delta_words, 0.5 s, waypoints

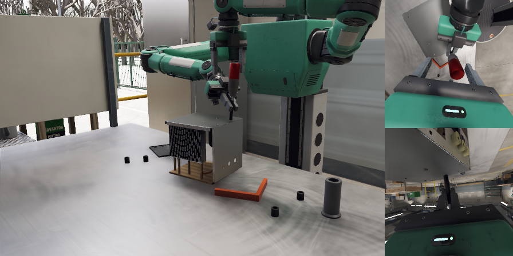R 127 206 1125, 28 49 -82, 93 8 37, 10. L 115 85 1131, 0 100 1, 93 0 38, 86. Camera 438, -1 24 97, 100 3 0

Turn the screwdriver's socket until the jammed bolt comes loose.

R right 2 away 1 ccw 20 close 10 L right 0
